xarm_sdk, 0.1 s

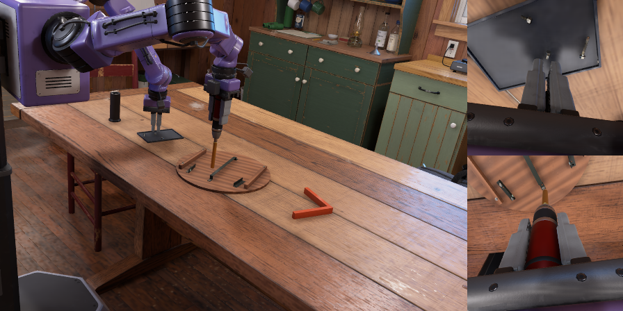R 457 -300 214, 0 0 -100, 16 -99 0, 31. L 517 128 28, 6 8 -99, -83 56 0, 8. Base. Camera -372 -1288 639, 62 68 -38, 76 -63 12
right.set_servo_cartesian([456.7, -299.6, 213.9, -179.9, 0.0, 9.2])
right.set_gripper_position(280)
left.set_servo_cartesian([517.3, 128.2, 27.7, -179.8, 6.0, -124.3])
left.set_gripper_position(75)
base.move(0.0, 0.0, 0.0)

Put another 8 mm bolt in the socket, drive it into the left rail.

right.set_servo_cartesian([456.7, -299.7, 215.1, -179.9, 0.0, 9.2])
right.set_gripper_position(0)
left.set_servo_cartesian([516.1, 127.4, 18.8, -180.3, 5.9, -122.9])
left.set_gripper_position(82)
